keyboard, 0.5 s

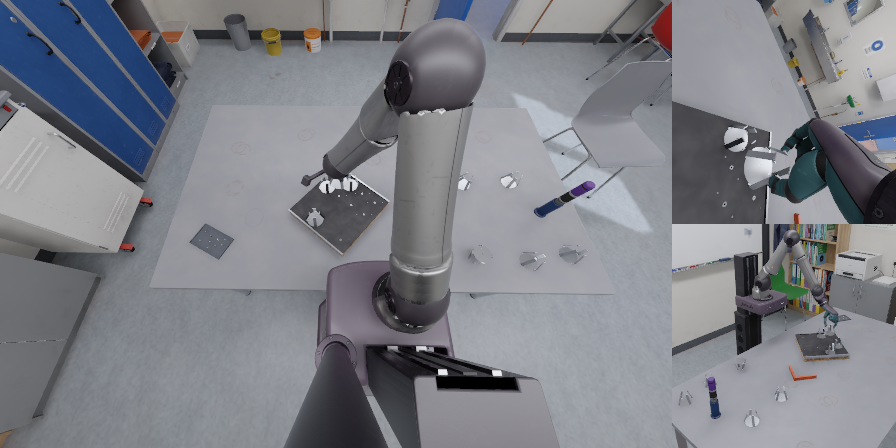R 9 667 509, 29 95 12, -36 -1 93, 24, tips 15 18 124, 15 70 125, 7 45 63, -10 43 56, -22 42 51. Base. Camera 849, 0 91 41, 100 0 0

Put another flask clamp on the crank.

> d2 f6 s2 q35 x15
